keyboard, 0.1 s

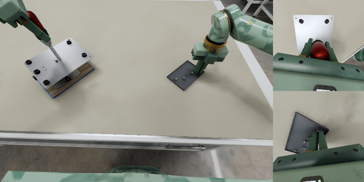R 274 436 364, 0 100 -8, 99 -1 -11, 5. L -301 259 368, 23 96 16, 56 0 -83, 36. Base. Camera 453, 0 86 51, 100 0 0

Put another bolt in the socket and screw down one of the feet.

R> x5 L> x36
